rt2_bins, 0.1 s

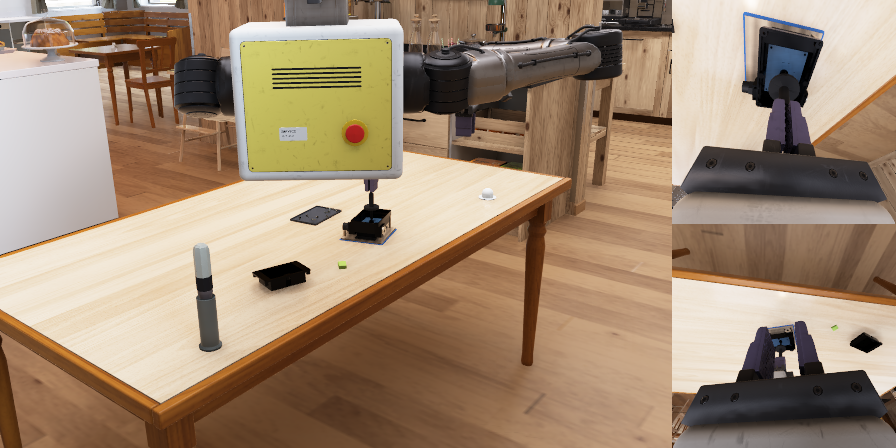R 431 -330 341, 0 0 -100, -94 34 0, 27. L 587 -93 149, 0 0 -100, -34 -94 0, 4. Base. Camera -1323 -92 733, 94 5 -34, 4 -100 -3

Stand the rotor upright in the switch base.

0 128 128 128 128 128 128 183 128 128 128 128 128 128 255 128 128 128
